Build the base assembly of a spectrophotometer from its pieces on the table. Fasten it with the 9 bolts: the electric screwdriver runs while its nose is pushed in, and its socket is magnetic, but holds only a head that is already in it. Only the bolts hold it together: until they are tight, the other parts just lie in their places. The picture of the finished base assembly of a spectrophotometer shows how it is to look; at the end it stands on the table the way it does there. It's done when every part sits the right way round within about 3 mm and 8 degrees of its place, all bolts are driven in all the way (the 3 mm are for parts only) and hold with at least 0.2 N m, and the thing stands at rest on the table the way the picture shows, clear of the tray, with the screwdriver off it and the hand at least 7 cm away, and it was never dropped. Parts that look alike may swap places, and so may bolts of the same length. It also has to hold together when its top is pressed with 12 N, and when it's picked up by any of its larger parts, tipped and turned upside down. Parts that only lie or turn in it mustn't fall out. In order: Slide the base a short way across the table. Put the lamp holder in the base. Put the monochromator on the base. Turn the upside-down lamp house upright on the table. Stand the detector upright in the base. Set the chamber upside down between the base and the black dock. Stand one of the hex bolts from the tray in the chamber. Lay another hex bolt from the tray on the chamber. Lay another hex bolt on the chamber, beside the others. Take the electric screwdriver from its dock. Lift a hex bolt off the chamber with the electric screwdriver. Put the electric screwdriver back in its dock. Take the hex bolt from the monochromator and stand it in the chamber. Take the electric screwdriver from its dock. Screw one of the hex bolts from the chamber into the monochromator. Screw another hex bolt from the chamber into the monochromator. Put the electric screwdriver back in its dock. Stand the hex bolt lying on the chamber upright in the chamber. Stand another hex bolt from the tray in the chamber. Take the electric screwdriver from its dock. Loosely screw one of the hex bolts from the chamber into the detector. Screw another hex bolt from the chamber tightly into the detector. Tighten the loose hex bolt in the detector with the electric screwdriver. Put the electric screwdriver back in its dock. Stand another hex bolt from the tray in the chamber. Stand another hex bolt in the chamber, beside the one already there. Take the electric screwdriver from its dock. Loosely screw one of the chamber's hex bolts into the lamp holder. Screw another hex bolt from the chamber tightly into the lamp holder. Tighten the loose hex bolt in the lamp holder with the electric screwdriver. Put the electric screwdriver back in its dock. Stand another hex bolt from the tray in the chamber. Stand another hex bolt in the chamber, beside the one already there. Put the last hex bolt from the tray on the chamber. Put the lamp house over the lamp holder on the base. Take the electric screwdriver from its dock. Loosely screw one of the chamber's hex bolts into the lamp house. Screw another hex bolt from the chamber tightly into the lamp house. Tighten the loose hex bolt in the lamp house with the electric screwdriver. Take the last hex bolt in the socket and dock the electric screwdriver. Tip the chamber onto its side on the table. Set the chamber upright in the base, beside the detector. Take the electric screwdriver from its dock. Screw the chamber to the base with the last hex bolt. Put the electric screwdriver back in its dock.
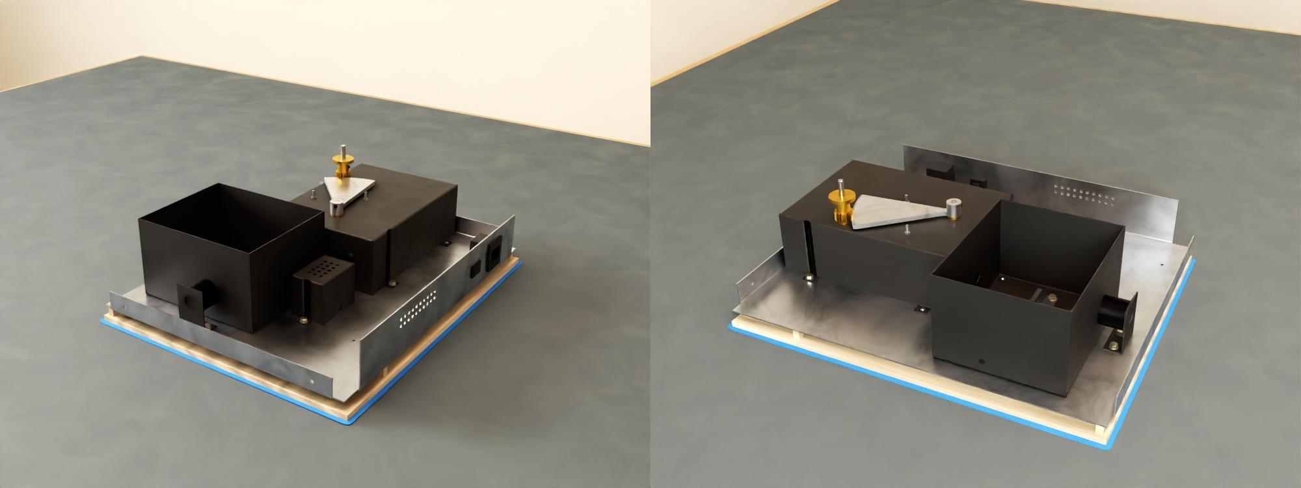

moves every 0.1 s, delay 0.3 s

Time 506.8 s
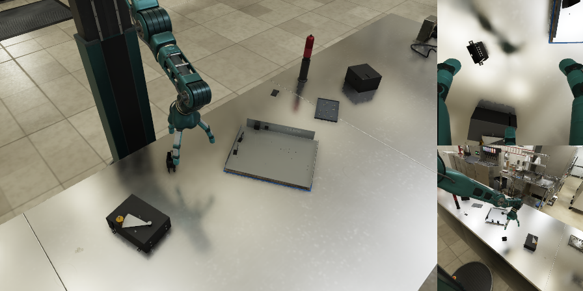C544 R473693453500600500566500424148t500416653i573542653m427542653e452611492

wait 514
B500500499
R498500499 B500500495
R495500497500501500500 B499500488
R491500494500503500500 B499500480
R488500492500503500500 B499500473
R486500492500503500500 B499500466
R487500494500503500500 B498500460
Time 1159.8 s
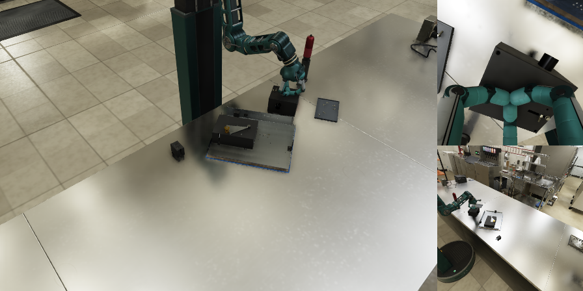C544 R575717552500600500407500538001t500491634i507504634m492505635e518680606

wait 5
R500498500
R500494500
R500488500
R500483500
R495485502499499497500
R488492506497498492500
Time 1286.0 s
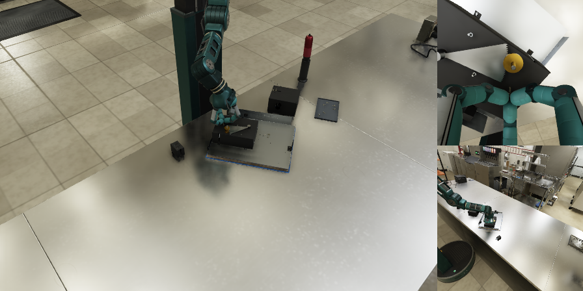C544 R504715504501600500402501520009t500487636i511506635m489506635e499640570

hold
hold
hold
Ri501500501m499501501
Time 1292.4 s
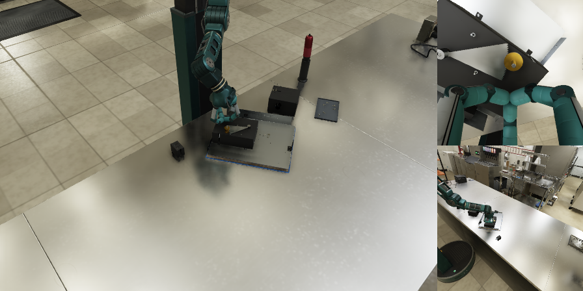C544 R504710505500600499401500517001t500491635i508504634m493504634e499641572

R519502516492469507500
R518502516492468507500
R518502516493468507500
R518501516493469508500
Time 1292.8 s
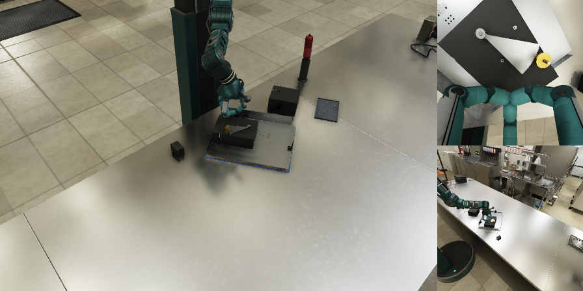C544 R511710510493599487403490476001t500491635i508504634m493504634e505646579

R519502516493469507500
R519502516493469507500
R518502515493469507500
R518502516493469507500
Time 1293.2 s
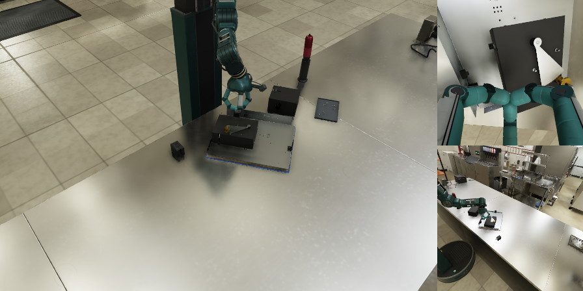C544 R519710516491596472427475437001t500491635i508504634m493504634e509650588

R518502516493469507500
R518502516493468507500
R517502516493468507500
R517502516494468508500
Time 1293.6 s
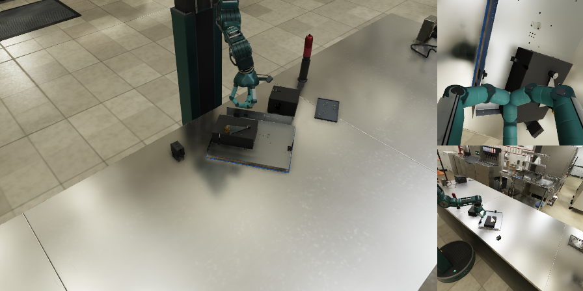C544 R527711523497591459466461415001t500491635i508504634m493504634e512652596

R517501515495469508500
R517500515496469508500
R517500515497468508500
R517499515497468508500
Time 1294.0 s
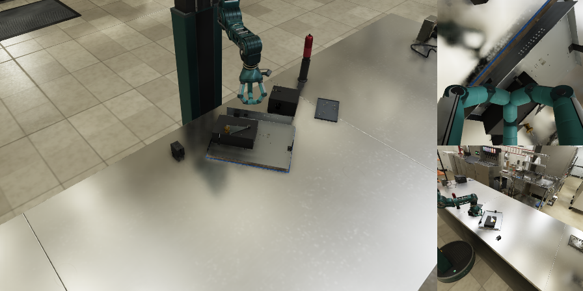C544 R535711529509588452513452413001t500491635i508504634m493504634e513654604

R517498515498468508500
R517498515498468509500
R517498515498468509500
R517498515499468509500
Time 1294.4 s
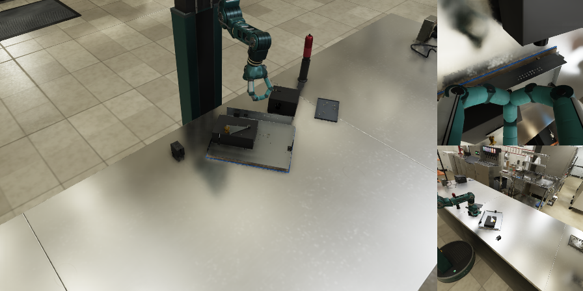C544 R543711536520587456557453433001t500491635i508504634m493504634e513655609

R517498515499469509500
R517498515499469509500
R517498515499468509500
R517498515499468509500
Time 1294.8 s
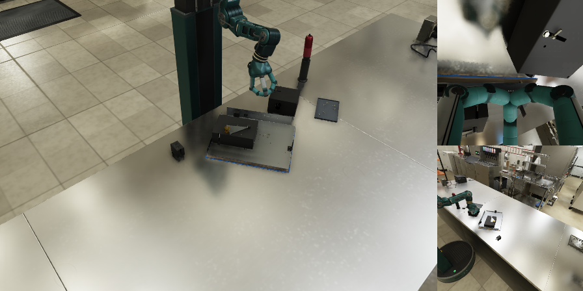C544 R551710542527590466587462469001t500491635i508504634m493504634e513655611

R517499515499468509500
R518501516499468508500i488494488
R518503516499469508500
R517505515499470508500
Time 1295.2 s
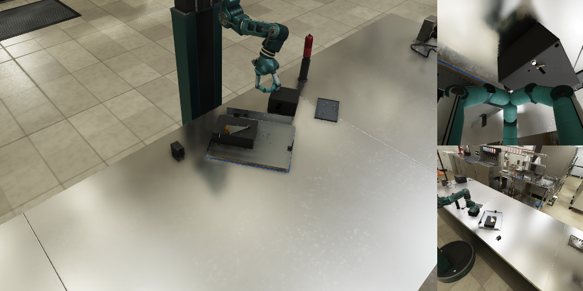C544 R558709549528594478596475514001t500491635i508504634m493504634e514655612

R515506513499472506500
R511506510500478504500
R508505507500485503500
R505503503
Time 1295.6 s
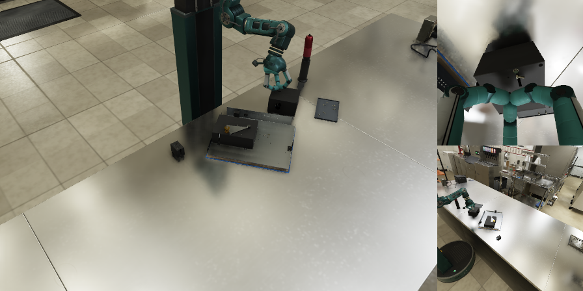C544 R566711555524596489582486555001t500491635i508504634m493504634e515655613

R501501501500498500500
hold
hold
hold
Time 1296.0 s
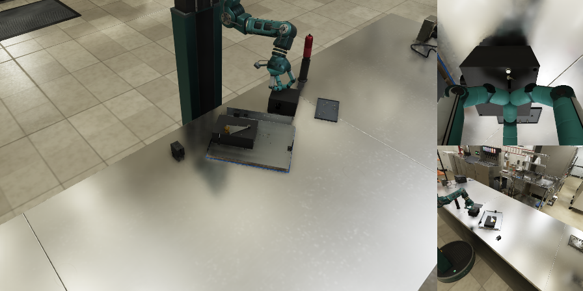C544 R568713557523597492574488566001t500491635i508504634m493504634e515655613

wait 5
Ri488494488
Ri488494488
Rt500505497i488494488m509495494
R500501500i488494488
R499503501i488494488
R498505501i488494488
R498506501i488494488
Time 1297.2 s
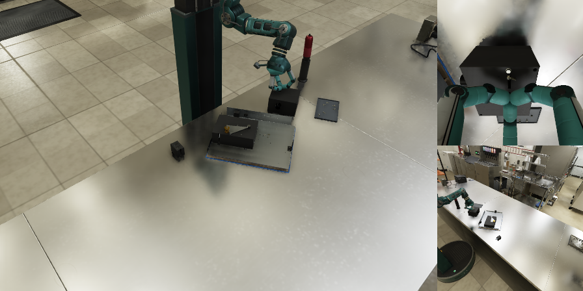C544 R568713557523597492574488566001t500491635i508504634m493504634e515655613

R499506500i488494488
R500506500
R501505500
R501503500
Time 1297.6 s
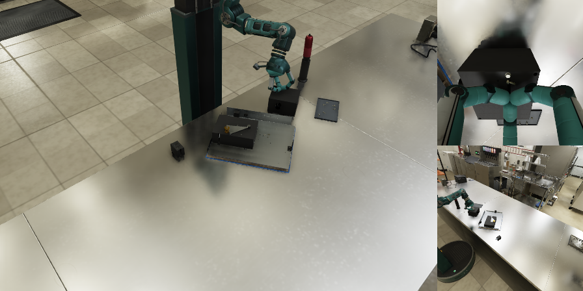C544 R567715558523597492574488566001t500491635i508504634m493504634e514655613

hold
hold
hold
hold
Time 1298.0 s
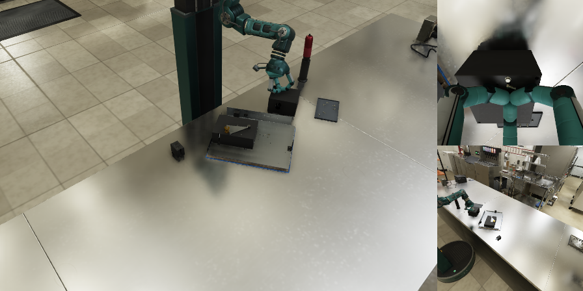C544 R567716558523597492574488566001t500491635i508504634m493504634e515655613

hold
Ri489494489m508495494
Rt500502499i494497495m504497497
R500502500t500499500i499500500m501500500
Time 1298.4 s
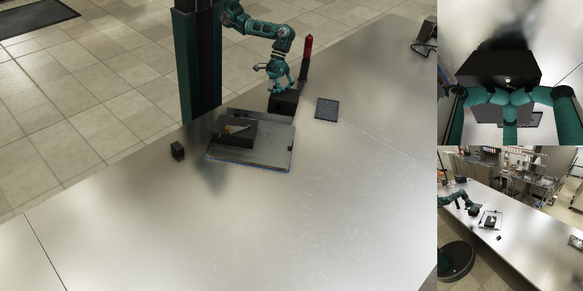C544 R567716558523597492574488566001t500491635i508504634m493504634e515655613

Ri501501500m499500500
R500501500t500498500i502501500m498501500
R500501500t500497501i503502500m497501500
Rt500496501
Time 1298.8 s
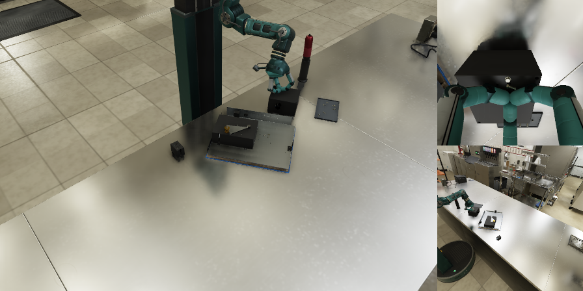C544 R567716558523597492574488566001t500490634i508504634m493504634e514655613

hold
Rt500496501i502501501
Rt500497502i502501501
hold
